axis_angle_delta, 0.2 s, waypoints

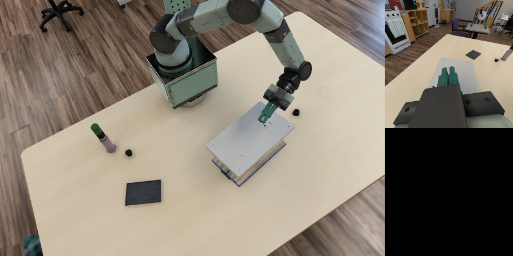R 462 90 238, 31 -91 -29, -89 -38 24, 6. Camera 894 -322 1084, -53 18 -83, 49 86 -13

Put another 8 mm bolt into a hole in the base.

position: -1.1 3.1 -1.6; rotation: -0.24 -0.95 0.19 9.1; gripper: 0.0
